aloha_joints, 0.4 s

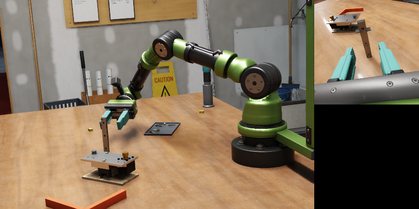R joints 48 68 -22 67 17 144 -21, 374 -288 74, 49 83 -26, 86 -50 0, 46. Camera 561 1185 455, -22 -95 -22, -97 24 -7
[0.841, 1.178, -0.381, 1.174, 0.293, 2.512, -0.374, 0.49]

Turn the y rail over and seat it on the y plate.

[0.833, 1.183, -0.385, 1.178, 0.303, 2.505, -0.377, 0.49]
